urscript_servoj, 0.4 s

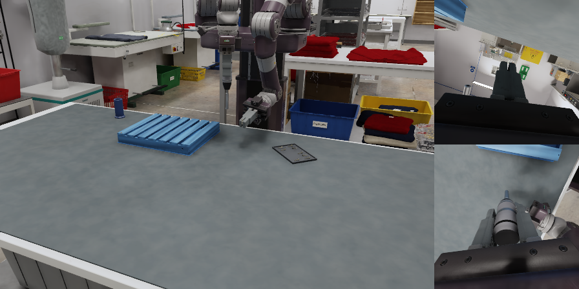R joints -31 38 19 76 -1 46 -77, 464 55 286, 0 -1 -100, -95 -32 0, 33. L joints -9 73 47 86 -2 -99 7, 450 115 105, 94 -20 -29, 17 98 -13, 2. Torso joints 830. Base. Camera 1628 515 532, -85 -36 -38, -39 92 0
servoj([-0.5482, 0.6714, 0.3355, 1.3317, -0.0092, 0.8037, -1.3429]) # right
rq_move(165) # right
servoj([-0.1617, 1.2779, 0.8272, 1.4945, -0.0413, -1.7324, 0.1187]) # left
rq_move(250) # left
set_torso([0.830])
set_base([0.000, 0.000, 0.0000])

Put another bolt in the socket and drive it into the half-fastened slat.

servoj([-0.6316, 0.7541, 0.3087, 1.2448, -0.0081, 0.8295, -1.3954]) # right
rq_move(255) # right
servoj([-0.1977, 1.3619, 0.8355, 1.3872, -0.0609, -1.8630, -0.0168]) # left
rq_move(254) # left
set_base([0.000, 0.000, -0.0001])
